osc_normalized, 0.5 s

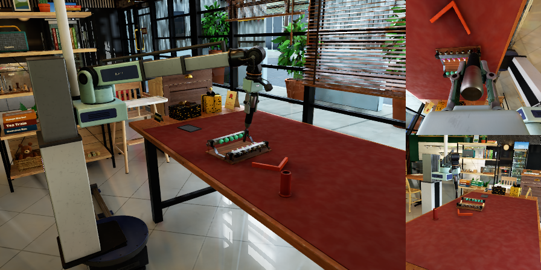R 550 -616 281, 1 15 -99, -100 -7 -2, 29. Base. Camera -264 -1641 593, 46 83 -31, 87 -50 -4

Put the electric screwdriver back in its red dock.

[-0.114, -0.701, 0.084, -0.188, 0.003, -0.106, 0.99, 0.000, 0.000, 0.000]
